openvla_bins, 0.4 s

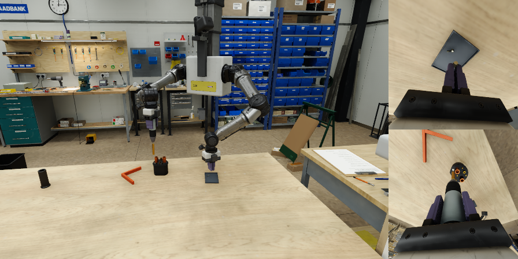R -239 -23 1279, -1 95 32, 37 -29 88, 37. L 99 221 1304, 2 96 29, 92 -13 36, 3. Base. Camera 689, -1 -95 -32

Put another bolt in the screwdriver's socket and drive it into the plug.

128 128 128 128 128 128 1 99 109 147 176 103 144 0 128 128 128
